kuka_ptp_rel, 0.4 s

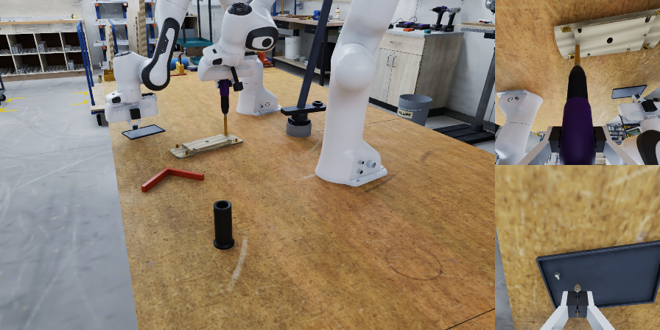R joints 22 34 -9 122 11 26 -95, 613 -240 33, 0 0 -100, -98 -17 0, 2. L joints 34 -14 27 156 63 20 -81, 305 -12 224, 4 -48 -88, 100 9 0, 34. Camera 692 1173 509, -33 -84 -44, -93 37 0

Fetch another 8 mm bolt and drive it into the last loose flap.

R: PTP_REL {A1 0.06, A2 -0.41, A3 -0.08, A4 0.13, A5 -0.13, A6 0.28, A7 0.09}
R: GRIP(0.0)
L: PTP_REL {A1 0.10, A2 0.31, A3 0.09, A4 -0.10, A5 0.17, A6 -0.27, A7 -0.08}
L: GRIP(0.1)
